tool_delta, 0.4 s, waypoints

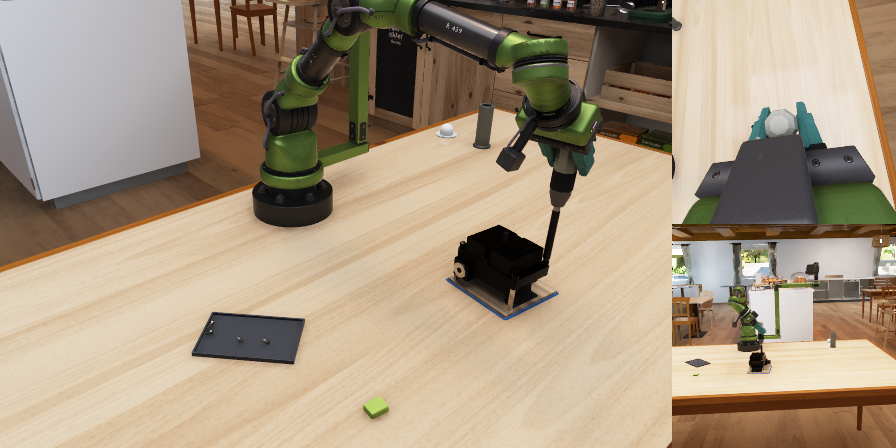R 341 312 768, 48 74 47, 70 0 -71, 35. Camera 553, 0 48 88, 100 0 0

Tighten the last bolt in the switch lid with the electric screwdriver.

R497500503500499500465
